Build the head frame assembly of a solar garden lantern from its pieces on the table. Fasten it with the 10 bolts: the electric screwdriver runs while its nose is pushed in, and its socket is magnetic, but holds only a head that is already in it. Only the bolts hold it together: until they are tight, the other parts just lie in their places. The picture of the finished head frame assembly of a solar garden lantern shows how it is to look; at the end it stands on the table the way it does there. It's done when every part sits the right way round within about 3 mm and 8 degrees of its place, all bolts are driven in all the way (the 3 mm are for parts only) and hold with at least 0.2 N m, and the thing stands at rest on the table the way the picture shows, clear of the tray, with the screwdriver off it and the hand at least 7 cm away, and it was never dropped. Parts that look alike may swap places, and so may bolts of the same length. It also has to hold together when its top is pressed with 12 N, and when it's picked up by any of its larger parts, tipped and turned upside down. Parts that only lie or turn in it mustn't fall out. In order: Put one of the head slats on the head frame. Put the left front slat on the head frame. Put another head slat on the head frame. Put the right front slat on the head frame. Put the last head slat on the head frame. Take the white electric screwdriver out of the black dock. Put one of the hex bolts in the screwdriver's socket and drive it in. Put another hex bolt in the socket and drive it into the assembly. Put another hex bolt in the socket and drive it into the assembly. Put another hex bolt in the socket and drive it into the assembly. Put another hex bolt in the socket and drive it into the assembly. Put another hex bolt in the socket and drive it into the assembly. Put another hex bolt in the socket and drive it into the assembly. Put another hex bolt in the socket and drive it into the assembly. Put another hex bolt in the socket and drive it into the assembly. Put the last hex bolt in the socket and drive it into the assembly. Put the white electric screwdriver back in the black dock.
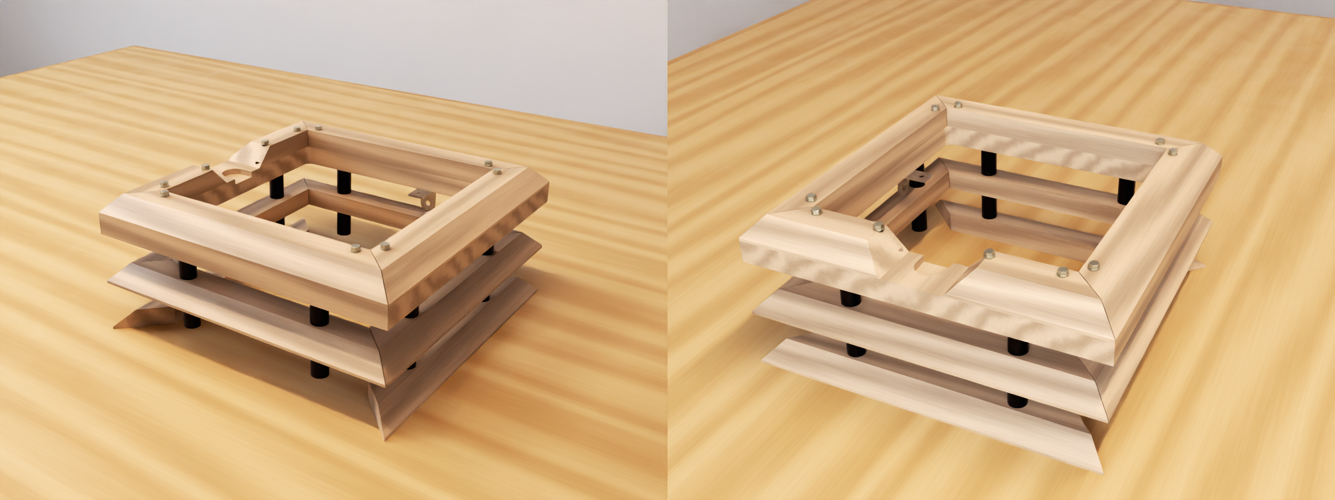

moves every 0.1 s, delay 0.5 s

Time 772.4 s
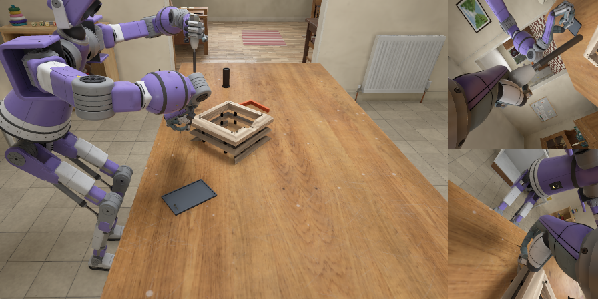C533 R461622487520591536407507536000t518539606i519552608m507543570r490541562e419566420 L486554527589506454546505589000t535436602i520462568m505463567r491467563e415569629

R498505543513511492500 L493522512498505501500
R498511541512511492500 L493522514498505502500
R497516538511511492500 L494522515499505501500e484518503
R496518535510510492500 L494523516499504501500
R496518531509509492500 L494523517499504501500
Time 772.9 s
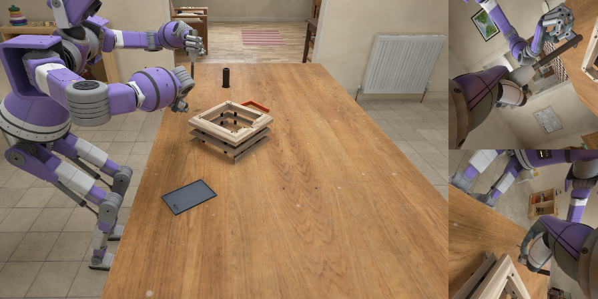C533 R460616510541576550419506558000t518539606i519552608m507543570r490541562e417568418 L483567528583506444555509583000t535436602i520462568m505463567r491467563e412585628

R497517526507507493500e513497515 L493522516499504502500i501493491
R498513519505506494500e513490515 L493517514500503501500e487517499
R499509513503504496500 L494514513500502501500r498491489
R495509514504502497500e506508509 L495517513500503502500e488517497
R496509514503502497500 L495518514499503501500
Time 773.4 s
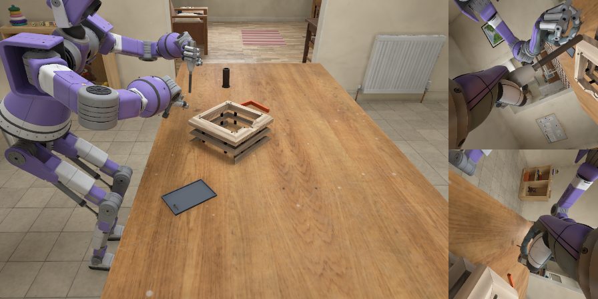C533 R460624531562558553433505574000t518539606i519552607m507543570r490541562e421573423 L479580537577505437563513577000t535436602i520462568m505463567r491467563e404597630

R499510512503503497500 L495520512499503501500e489519494
R501510510503505496500 L496518509500502501500e491518492
R500513513503505496500 L497516505500502501500r499490489e493516491
R499518516503505496500 L497515504
R499522516503504495500 L498514502500501501500i502493491m501491491r500490489
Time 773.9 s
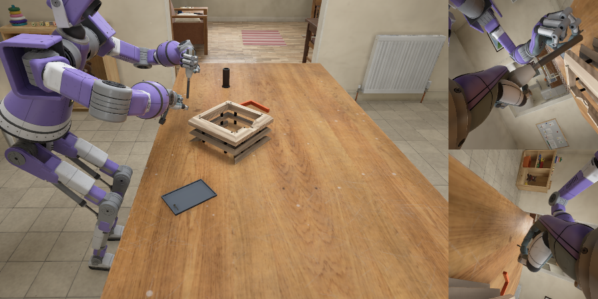C533 R459629539568551552437505577000t518539606i519552607m507543570r490541562e425576428 L476589543574505433566515574000t535436602i520462568m505463567r490467563e397605629

R498524514503504495500 L499511501
R498522510503504496500 L499509499
R499518507 L499506498
R499512504501501499500 L500504498m500491491
R499508501501501499500 L500504499501500501500i501493491e499506495
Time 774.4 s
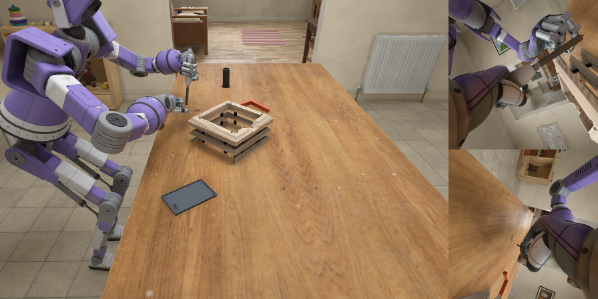C533 R459638547576543549444505583000t518539606i519552607m507543570r490541562e419601433 L475598547572505430568516571000t535436602i520462568m506463567r491467563e393613625

R499504500
Lm499491491
hold
hold
hold
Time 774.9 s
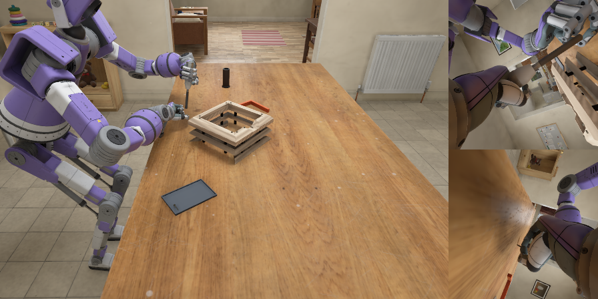C533 R459645549579539547448504585000t518539606i519552607m507543570r490541562e413612437 L474601546572505430568516571000t535436602i520462568m506463567r491467563e392615623

Li500493491
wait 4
Lr499490489
Li501493491
R500501500 L500501499
R500505499 L499504498
R499507499 L499506497
R499507499 L500508496
R499505499 L500509496
R499504499 L499509497
R500503499 L499508497m501491491
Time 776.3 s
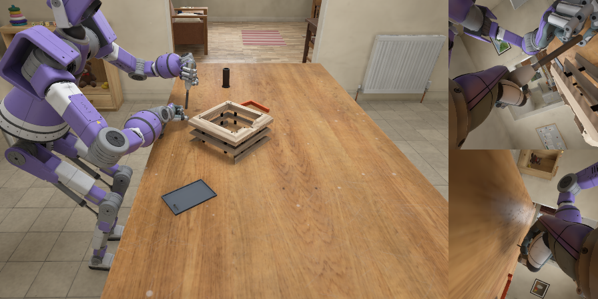C533 R459646549579539547448504585000t518539606i519552607m507543570r490541562e412613437 L474602546572505431568516572000t535436602i520462568m505463567r491467563e391616623

L500506497
R500501500 L500504498r498490489
Li502493491
hold
Lm500491491
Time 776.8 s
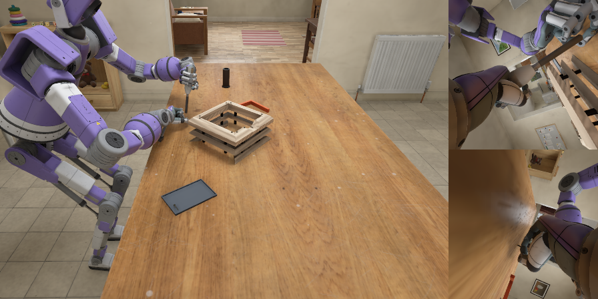C533 R459648549579539547448504585000t518539606i519552607m507543570r490541562e412614437 L474606544572505430568516571000t535436602i520462568m505463567r491467563e391619621

Lr499490489
hold
Li501493491
Lm499491491
hold
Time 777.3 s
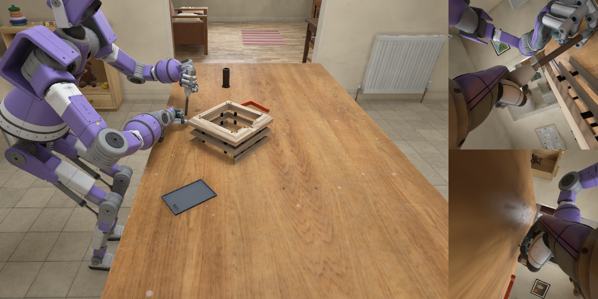C533 R459649548579539547448504585000t518539606i519552607m507543570r490541562e412614437 L474608543572505431568516571000t535436602i520462568m506463567r490467563e390619620

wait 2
Rt500502499i501497499
Rt500504498i501496498m500501498r500500498 Lr500490489
Rm500500497r500500497
Ri500496498m500500497 Li500493491
Rm500500497r500501497 Lm500491491
Rm500500497
Rr500501497
Rm500501498 Lr499490489
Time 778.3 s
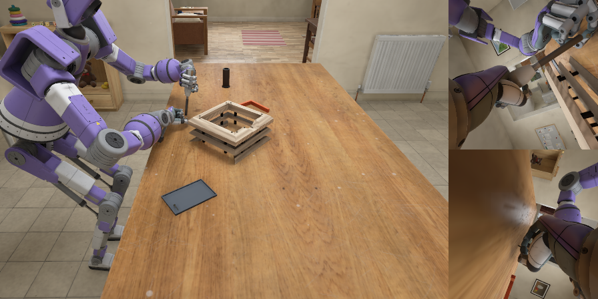C533 R459649548579539547448504585000t517539606i520552607m507544567r490541560e412614437 L474608543572505431568516572000t535436602i520462568m505463567r491467563e390619620

Rr500501498
Li501493491
hold
hold
hold
hold
